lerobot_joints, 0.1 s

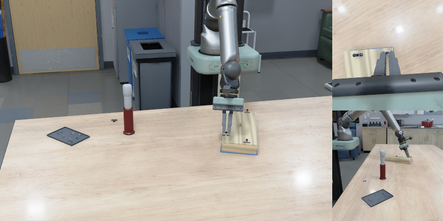R joints 14 53 4 93 -38 11 45, 676 -144 80, 40 -16 -90, -36 -93 0, 6. Torso joints 571. Base. Camera 2039 -635 771, -90 18 -39, 19 98 0
{"j1.pos": 13.8, "j2.pos": 53.1, "j3.pos": 3.5, "j4.pos": 93.2, "j5.pos": -38.2, "j6.pos": 10.9, "j7.pos": 45.1, "grip.pos": 6, "t1.pos": 571.3, "forward.pos": 0.0, "left.pos": 0.0, "turn_left.pos": 0.0}

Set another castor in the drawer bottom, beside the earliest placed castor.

{"j1.pos": 13.6, "j2.pos": 53.3, "j3.pos": 3.3, "j4.pos": 93.1, "j5.pos": -38.2, "j6.pos": 10.7, "j7.pos": 45.2, "grip.pos": 0, "t1.pos": 571.3, "forward.pos": 0.0, "left.pos": 0.0, "turn_left.pos": 0.0}
